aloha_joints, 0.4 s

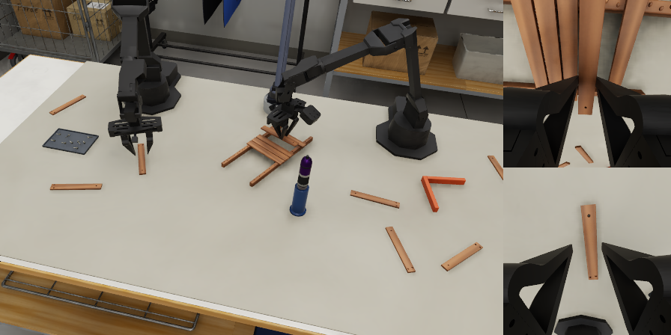R joints 17 10 110 1 61 -7, 408 -356 57, -2 1 -100, 41 -91 -2, 36. L joints 70 23 90 -3 68 -49, 223 59 58, 3 4 -100, -87 49 -1, 20. Camera 1261 138 887, -72 -12 -69, -21 98 4
[1.214, 0.402, 1.578, -0.047, 1.189, -0.857, 0.30, 0.305, 0.177, 1.925, 0.024, 1.058, -0.128, 0.54]

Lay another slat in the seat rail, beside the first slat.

[1.214, 0.402, 1.578, -0.047, 1.189, -0.857, 0.23, 0.305, 0.193, 1.958, -0.002, 0.991, -0.137, 0.54]
